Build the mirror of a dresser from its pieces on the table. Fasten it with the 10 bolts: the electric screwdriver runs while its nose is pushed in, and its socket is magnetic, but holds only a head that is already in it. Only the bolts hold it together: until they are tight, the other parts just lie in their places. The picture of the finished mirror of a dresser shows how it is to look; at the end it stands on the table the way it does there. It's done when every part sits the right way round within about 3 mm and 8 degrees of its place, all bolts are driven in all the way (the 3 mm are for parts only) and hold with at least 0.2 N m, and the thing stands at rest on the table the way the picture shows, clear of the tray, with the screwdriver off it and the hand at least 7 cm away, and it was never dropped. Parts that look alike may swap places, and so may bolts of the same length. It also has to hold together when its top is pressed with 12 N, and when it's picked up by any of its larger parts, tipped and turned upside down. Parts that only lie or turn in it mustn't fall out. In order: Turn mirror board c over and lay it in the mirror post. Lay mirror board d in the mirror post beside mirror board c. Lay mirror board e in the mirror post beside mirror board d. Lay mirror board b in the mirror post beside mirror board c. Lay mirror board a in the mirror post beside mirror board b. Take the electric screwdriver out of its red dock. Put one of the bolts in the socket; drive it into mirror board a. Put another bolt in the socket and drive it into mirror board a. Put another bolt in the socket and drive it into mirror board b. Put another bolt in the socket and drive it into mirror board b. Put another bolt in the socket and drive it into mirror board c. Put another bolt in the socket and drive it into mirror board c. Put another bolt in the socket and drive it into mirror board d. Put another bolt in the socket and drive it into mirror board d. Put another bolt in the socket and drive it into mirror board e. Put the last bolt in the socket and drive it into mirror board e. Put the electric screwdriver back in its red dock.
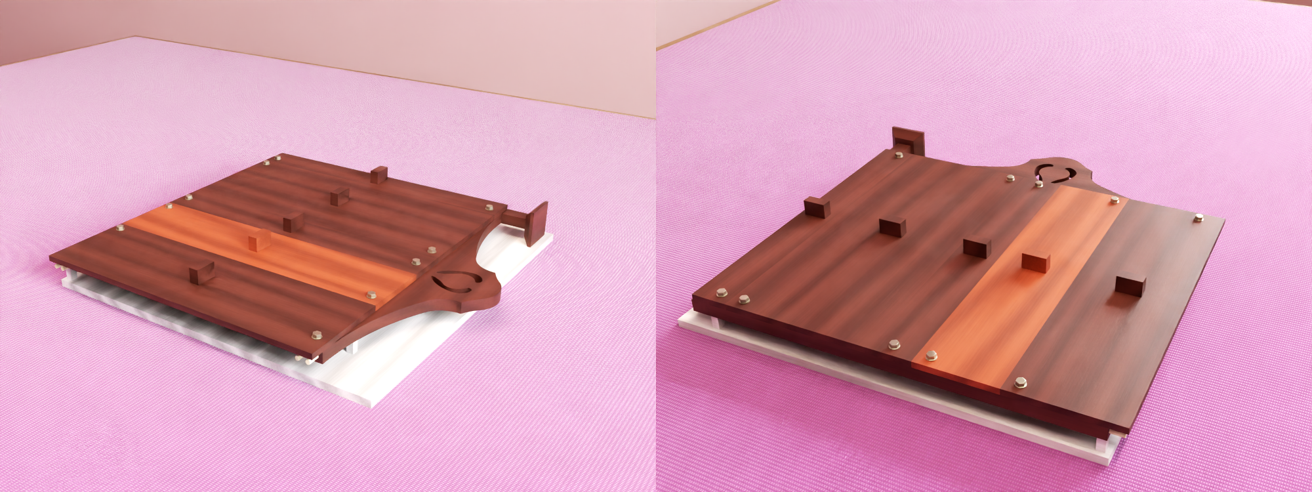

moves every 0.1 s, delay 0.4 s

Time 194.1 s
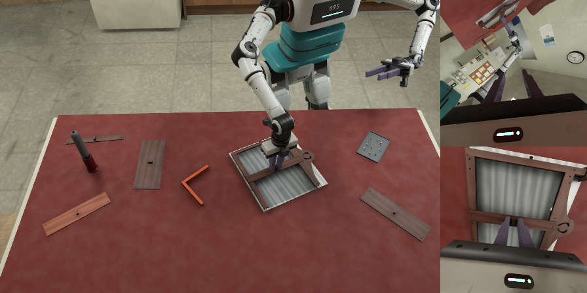C552 R547796456499600500590501544022e516705520 L649746536415484449552463423048e730729635

R513469523495493498500
R518471531494491497500
R521473535494490496507
R522473536494489495500e473491521
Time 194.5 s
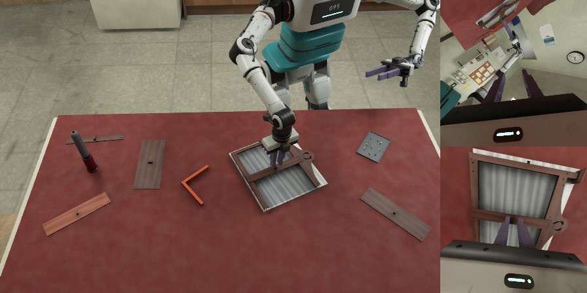C552 R548790458500600499589500546022e514703521 L649746536415484449552463423048e730729635

R522472537494488495503
R523473538495488495500
R523473537495489494503
R522472537495489494500
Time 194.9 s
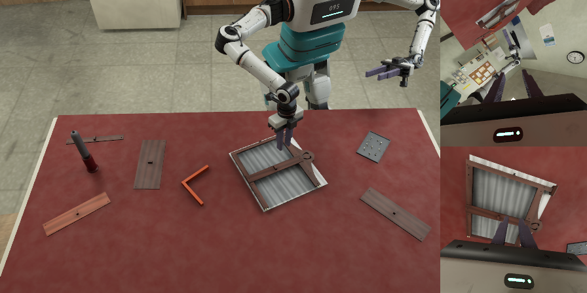C552 R556777472506599489581502558029e500697530 L649746536415484450552463423048e730729635

R522472537495489494500
R522471538496489493500
R521473536497489493504
R519476532497490494500
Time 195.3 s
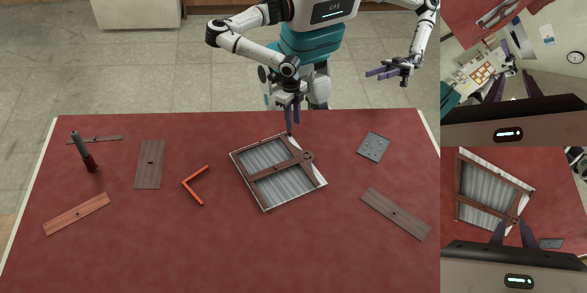C552 R566764489517597481570502571035e490695538 L649746536415484450552463423048e730729635

R516481526497492495500
R511487518498495497500
R506493510500497498500
R502497504
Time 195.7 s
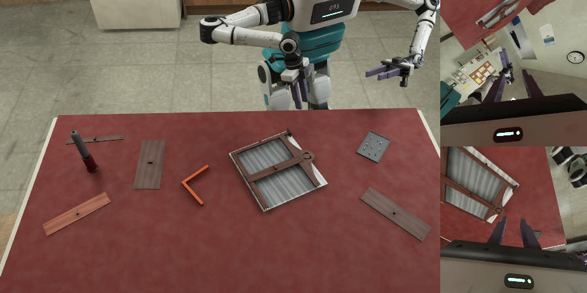C552 R574752505530593477558502582039e485697544 L649746536415484450552463423048e730729635

R500499501500499500504
R500500500
hold
hold
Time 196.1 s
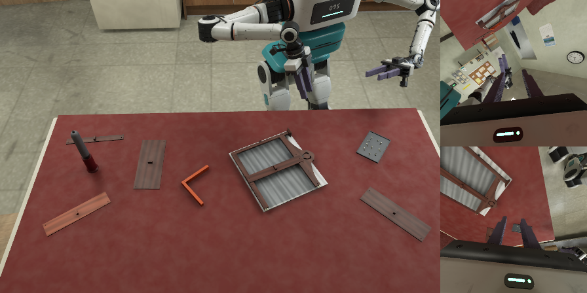C552 R578747512535591477552502585039e483697546 L649746536415484449552463423048e730729635

R500500500501500500504
R500500500501500500497
hold
hold
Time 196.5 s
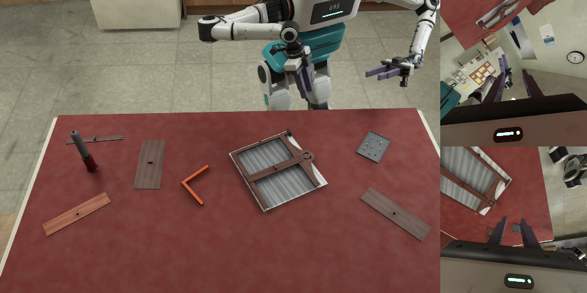C552 R578747512535591477552502586041e483697546 L649746536415484449552463423048e730729635

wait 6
B500500499
R498500500 L499500499 B500500495
R495500501500501500500 L496500498500501500500 B500500489
R492500501500502499500 L493500497500502500500 B500500483
R491500501499503499500 L492500496500503500500 B500500477
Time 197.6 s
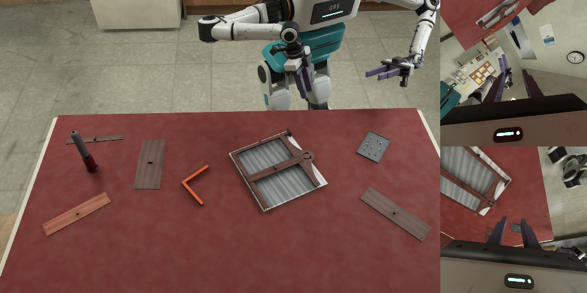C552 R578747512535591478552501586040e483697546 L649746536415484449552463423048e730729635

R490500502500503500500 L492500495 B500500471
R490500503 L492500496500502500500 B500500466
R490501503500502500500 L492499496500503500500 B500500461
R490501503500503500500 L491499497500503500500 B500500455
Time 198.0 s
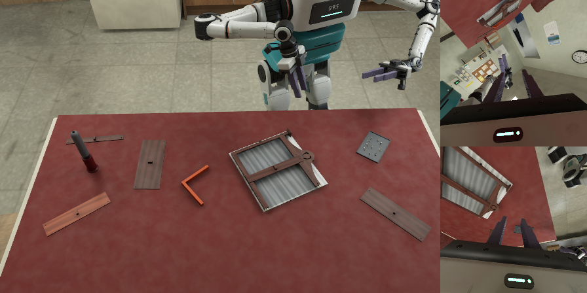C552 R571747513534591475557501582040e479698551 L643746533412484455548463420048e730729629

R490500504500503500500 L491500497500502500500 B500500450
R491500504500502501500 L491501498500502500500 B500500445
R492500504500502501500 L492500498500502500500 B500500441
R493500504500502500500 L493500499500502499500 B500500437
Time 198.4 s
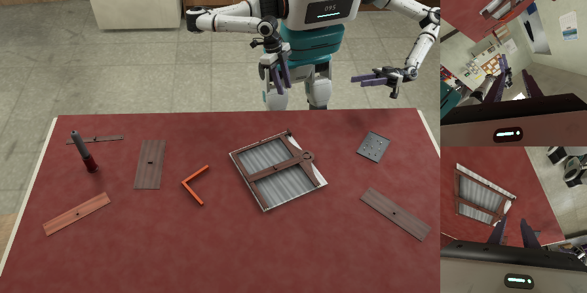C552 R554747518530591470568501573040e470701568 L629746527406484469535463414048e728731611

R493500504500502500500 L493500499 B500500433
R494500504500502500500 L493500499500501500500e496498493 B500500430
R495500504500502500500 L494500500500502500500 B500500427
R495500504 L495500501 B500500424
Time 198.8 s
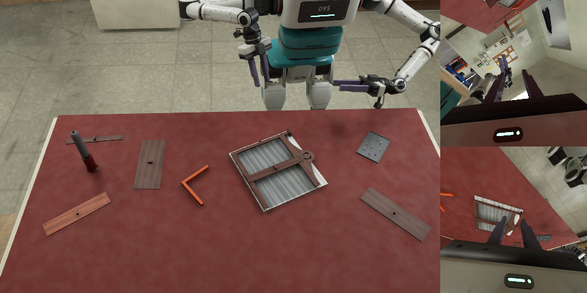C552 R533747529523591465582501557040e461703594 L607746522402484489516463409048e721732585

R496500504500501500500 L495500501501501500500 B500500421
R497500504 L495500501501501500500 B500500419
R497500503501501500500 L496500501500501500500 B500500418
R498500503 L498500501 B500500418
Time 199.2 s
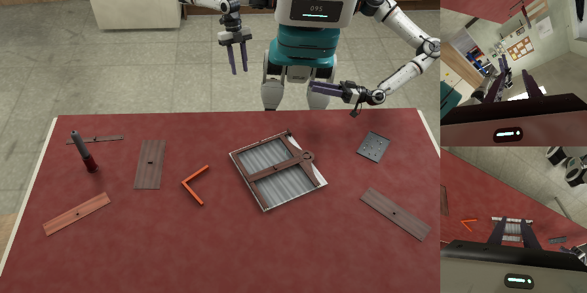C552 R510747548514591460594501535040e457706627 L580746522402484513493462408048e707731556

R499500502500501500500 L499500501 B500500417
B500500416
R500500501 L499500501 B500500416
R500500500 B500500418
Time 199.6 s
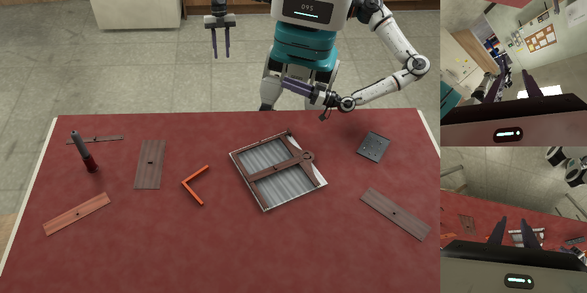C552 R494747570504591458599501512040e462707664 L556746529408484536472463411048e684732530

L501500499 B500500419
R501500498 B500500420
R501500497 L502500498 B500500422
R500500497501499500500 L502500498 B500500425
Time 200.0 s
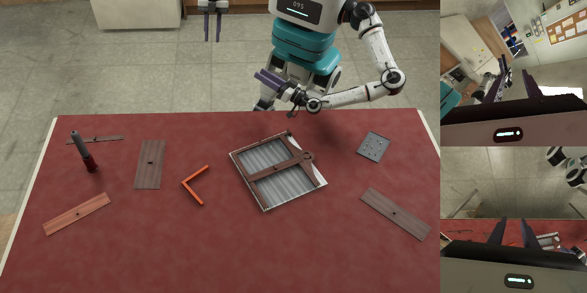C552 R483747599493591458599501486040e476708698 L532746543420484558450463422048e656732510

R500500497 L502500497500499500500 B500500427
R500500496500499500500 L502500497 B500500430
R499500495 L503500496500498500500 B500500434
R499500494500498500500 L503500495 B500500438
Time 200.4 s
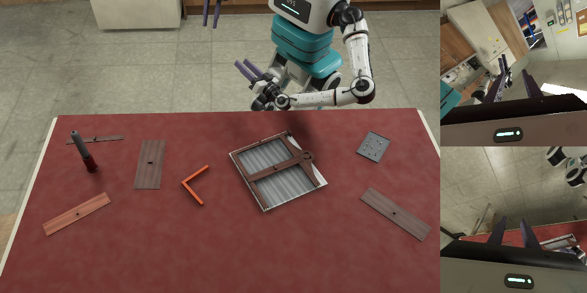C552 R479747630482591462591501459040e497707724 L512746563439484578430463438048e626732499

R499500493 L503500494500498500500 B500500442
R498500493500498500500 L503500494500498500500 B500500447
R498500492500498500500 L503500494500498500500 B500500452
R498500492500498500500 L502500493500498500500 B500500456
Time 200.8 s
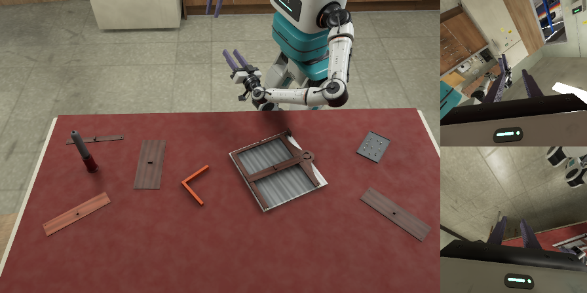C552 R481747650476591466583501444040e518706742 L502746578454484587421463451048e599731495

R497500492500498500500 L502500492500498500500 B500500461
R497500491500498500500 L503500492500498500500 B500500467
R496500490500498500500 L503500491500497500500 B500500473
R496500490500497500500 L502500491500497500500 B500500479
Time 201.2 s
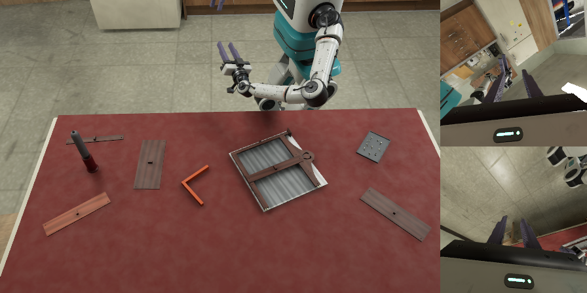C552 R486747667471591470574501432040e535704752 L495746593467484593414463464048e580731495

R496500491500497500500e491490496 L502500491500498500500 B500500485
R496500491500498500500 L503500491500498500500 B500500490
R496500490500498501500 L503500491500497500500
R496500490500497500500 L502500491 B503500500
